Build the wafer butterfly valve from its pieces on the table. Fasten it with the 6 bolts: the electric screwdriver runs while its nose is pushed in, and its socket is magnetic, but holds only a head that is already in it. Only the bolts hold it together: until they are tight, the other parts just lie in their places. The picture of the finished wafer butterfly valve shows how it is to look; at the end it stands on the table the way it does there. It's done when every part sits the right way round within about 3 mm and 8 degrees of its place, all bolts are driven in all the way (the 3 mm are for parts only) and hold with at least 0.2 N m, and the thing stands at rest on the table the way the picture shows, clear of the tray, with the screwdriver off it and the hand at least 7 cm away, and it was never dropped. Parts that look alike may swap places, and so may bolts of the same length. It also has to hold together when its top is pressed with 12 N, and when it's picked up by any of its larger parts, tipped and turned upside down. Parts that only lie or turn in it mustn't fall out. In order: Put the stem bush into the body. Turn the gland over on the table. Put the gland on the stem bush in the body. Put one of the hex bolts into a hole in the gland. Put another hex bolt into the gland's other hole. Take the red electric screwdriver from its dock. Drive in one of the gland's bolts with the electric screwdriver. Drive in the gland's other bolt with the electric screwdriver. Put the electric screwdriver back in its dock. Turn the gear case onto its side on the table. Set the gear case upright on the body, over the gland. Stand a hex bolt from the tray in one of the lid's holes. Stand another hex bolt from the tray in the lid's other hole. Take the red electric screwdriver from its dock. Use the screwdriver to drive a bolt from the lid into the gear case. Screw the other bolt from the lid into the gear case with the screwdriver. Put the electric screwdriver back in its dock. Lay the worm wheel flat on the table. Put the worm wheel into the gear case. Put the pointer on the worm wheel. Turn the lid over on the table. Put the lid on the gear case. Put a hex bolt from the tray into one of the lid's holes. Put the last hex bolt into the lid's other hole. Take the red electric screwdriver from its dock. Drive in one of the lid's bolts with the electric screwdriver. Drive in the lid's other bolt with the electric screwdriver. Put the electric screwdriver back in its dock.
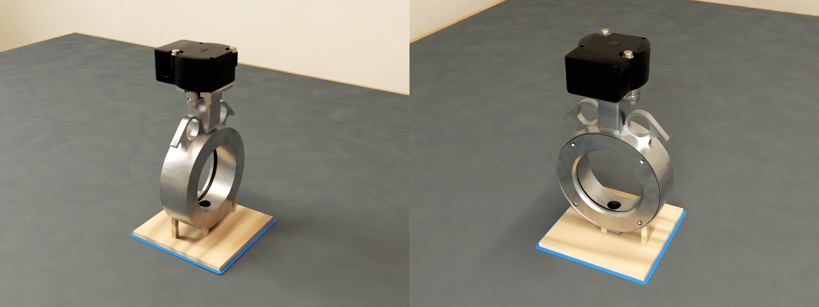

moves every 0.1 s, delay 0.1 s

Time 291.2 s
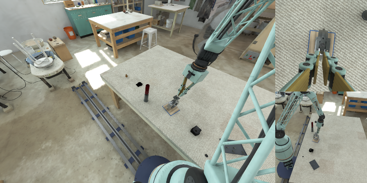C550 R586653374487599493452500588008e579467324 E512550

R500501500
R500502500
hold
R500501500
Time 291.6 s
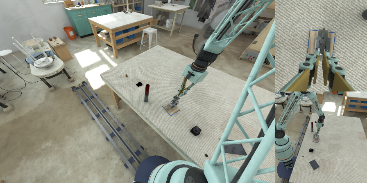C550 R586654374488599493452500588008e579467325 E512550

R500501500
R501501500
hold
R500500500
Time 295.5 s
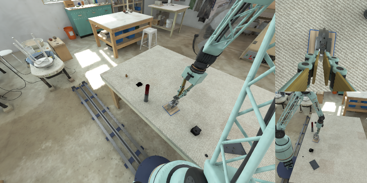C550 R586656374488599493452500588018e579469326 E512550

hold
hold
R500499500
R500493500
R501486500
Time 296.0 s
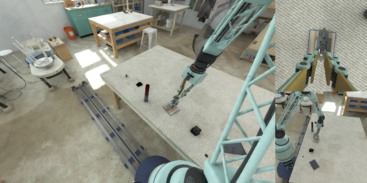C550 R586656374488599493452500588017e579469326 E512550

R502485501
R501489501
R500494501
hold
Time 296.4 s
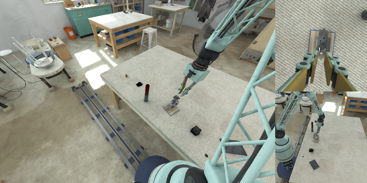C550 R586650374488599493452500588017e578465322 E512550

hold
hold
hold
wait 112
R504499496
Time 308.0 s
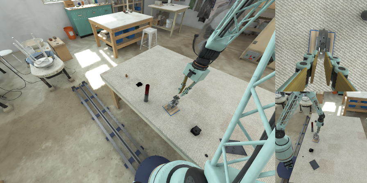C550 R586650374488599493452500588017e578465322 E512550

R509497491
R516501484499503499500
R522507477497507497504
R525512475495510495500
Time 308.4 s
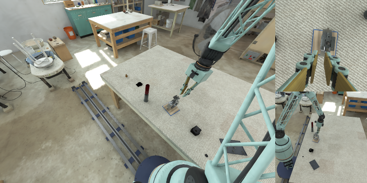C550 R590649370488599493454501589017e580464320 E512550

R524511476494513494503
R523510478493515492500
R522509479493515491500
R521510479493515491500
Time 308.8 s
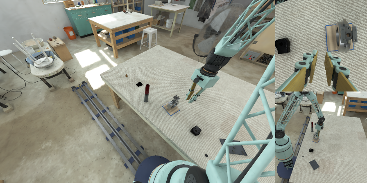C550 R600654360493599487472510595020e586466320 E512550

R522511478493515491500
R523511477494515490500
R523511477495514490504
R522511477495514490500
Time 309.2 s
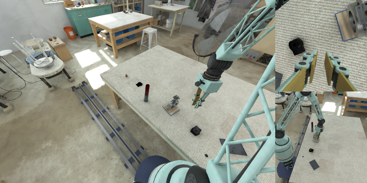C550 R610659350500598480496520598020e590469322 E512550

R522512478496515490505
R522511478496515490500
R523511477497515490500
R524512476497515490500
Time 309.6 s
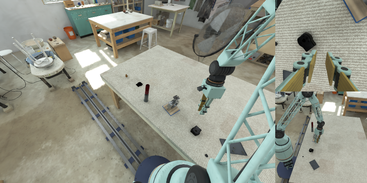C550 R619663341506597475518524595025e596472325 E512550

R525511475498515490503
R527511476498515489500
R527511475499515489500
R527512475499515490500
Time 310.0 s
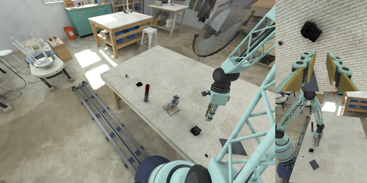C550 R631669329512594469546522586028e604476326 E512550

R528511475500515490503
R528510475500515490500
R527510473501515490500
R528511473501515491500
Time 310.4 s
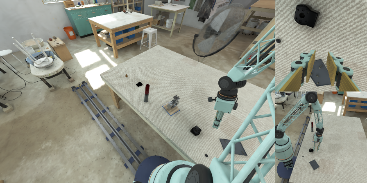C550 R643674318516593466567515573031e614481325 E512550

R529512472502515491500
R530514472502514492500
R530515472502512493505
R527514476501508495500
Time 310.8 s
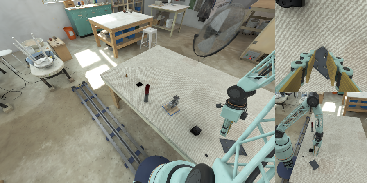C550 R655679305518592465583505556031e628485321 E512550

R521513480500504496500
R514512487
R507511494
R503506498500499499497
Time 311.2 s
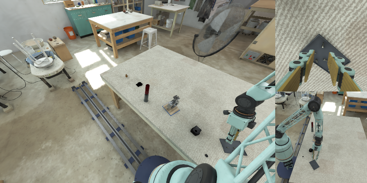C550 R664686296518592465588501548036e639491317 E512550

R501501500
hold
hold
hold
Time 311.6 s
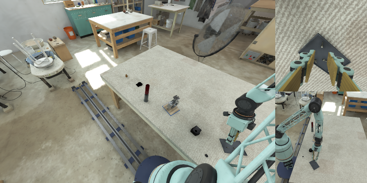C550 R665687296519592465587500549033e640492317 E512550

hold
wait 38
R500501500500500500488
R500505499
R500511498500499500481
